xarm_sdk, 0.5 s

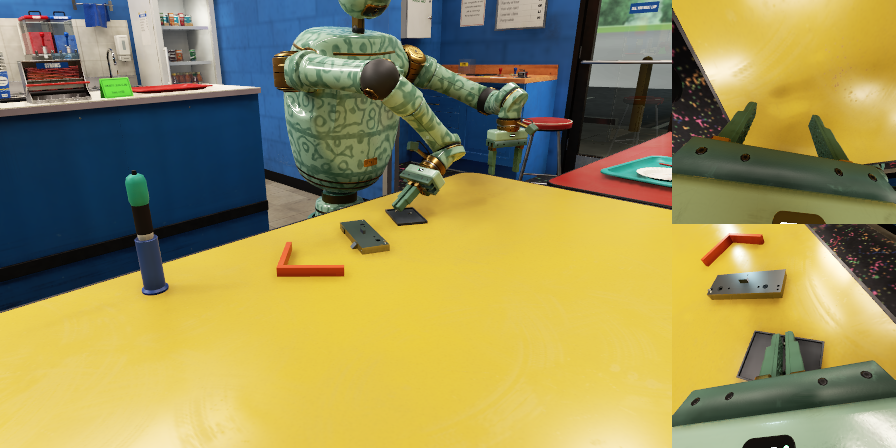R 434 -171 32, -11 -80 -59, -99 14 -1, 6. L 479 253 59, -1 0 -100, -42 -91 0, 74. Base. Camera 1205 -1037 411, -72 61 -35, 65 76 -3
right.set_servo_cartesian([434.3, -170.8, 32.5, -179.1, -54.0, -98.7])
right.set_gripper_position(47)
left.set_servo_cartesian([478.5, 253.1, 58.9, -180.0, 0.6, -24.8])
left.set_gripper_position(570)
base.move(0.0, 0.0, 0.0)

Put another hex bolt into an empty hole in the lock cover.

right.set_servo_cartesian([445.7, -246.8, 61.9, -174.3, -27.6, -105.9])
right.set_gripper_position(34)
left.set_servo_cartesian([478.4, 252.6, 59.0, -180.0, 0.6, -24.8])
base.move(0.0, 0.2, 0.0)
